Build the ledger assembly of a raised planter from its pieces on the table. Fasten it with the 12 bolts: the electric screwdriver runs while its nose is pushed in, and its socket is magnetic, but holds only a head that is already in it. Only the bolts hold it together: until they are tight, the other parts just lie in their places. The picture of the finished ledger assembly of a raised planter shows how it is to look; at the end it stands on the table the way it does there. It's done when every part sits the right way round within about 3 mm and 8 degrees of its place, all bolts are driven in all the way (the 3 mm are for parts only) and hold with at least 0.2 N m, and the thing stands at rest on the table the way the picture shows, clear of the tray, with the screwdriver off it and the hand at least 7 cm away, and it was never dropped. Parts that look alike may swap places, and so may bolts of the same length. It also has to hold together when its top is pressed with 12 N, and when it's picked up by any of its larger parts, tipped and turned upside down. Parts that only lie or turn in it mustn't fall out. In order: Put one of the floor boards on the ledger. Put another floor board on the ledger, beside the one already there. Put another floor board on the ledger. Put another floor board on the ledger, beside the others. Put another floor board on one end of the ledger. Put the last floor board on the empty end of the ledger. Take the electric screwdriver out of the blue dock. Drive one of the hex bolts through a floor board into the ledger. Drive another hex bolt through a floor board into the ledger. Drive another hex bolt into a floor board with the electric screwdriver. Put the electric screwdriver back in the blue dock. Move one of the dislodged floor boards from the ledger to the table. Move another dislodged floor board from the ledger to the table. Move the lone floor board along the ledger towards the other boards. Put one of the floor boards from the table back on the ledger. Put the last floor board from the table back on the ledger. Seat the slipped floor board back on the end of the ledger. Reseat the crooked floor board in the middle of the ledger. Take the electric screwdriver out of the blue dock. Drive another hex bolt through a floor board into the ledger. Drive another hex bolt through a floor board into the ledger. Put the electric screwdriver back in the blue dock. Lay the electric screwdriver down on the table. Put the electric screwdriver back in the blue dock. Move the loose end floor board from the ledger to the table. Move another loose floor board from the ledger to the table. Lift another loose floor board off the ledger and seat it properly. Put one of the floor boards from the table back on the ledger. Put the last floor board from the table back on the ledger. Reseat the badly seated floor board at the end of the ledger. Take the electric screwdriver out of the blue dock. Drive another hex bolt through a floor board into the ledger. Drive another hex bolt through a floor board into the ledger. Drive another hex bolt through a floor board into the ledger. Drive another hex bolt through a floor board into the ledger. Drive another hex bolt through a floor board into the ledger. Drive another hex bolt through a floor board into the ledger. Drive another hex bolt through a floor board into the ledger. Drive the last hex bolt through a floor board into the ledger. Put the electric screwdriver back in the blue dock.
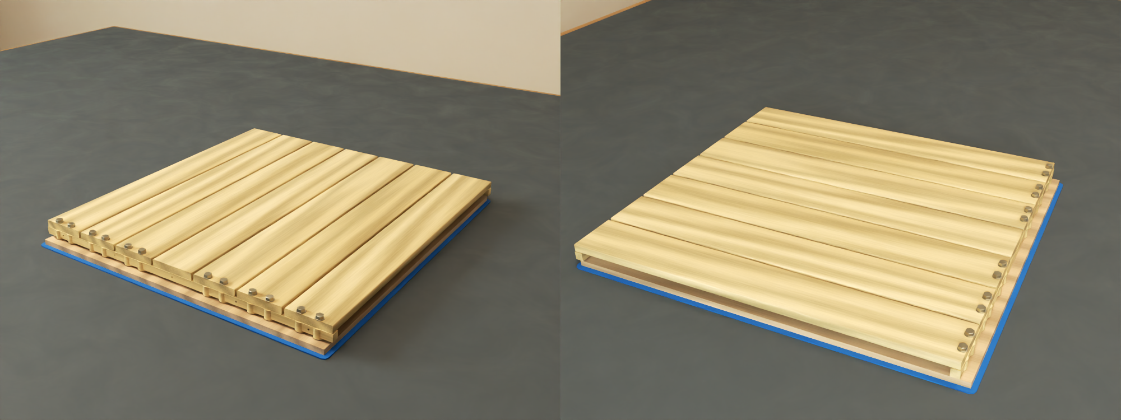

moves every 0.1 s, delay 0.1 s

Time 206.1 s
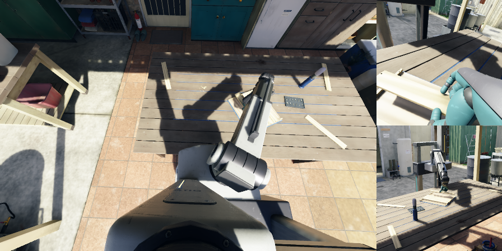C569 R614706361527590466408513462013t516525605i517572605m507533570r492528564l483531557e612652372

R516514505
R508513503500499499500
R502508502
hold
hold
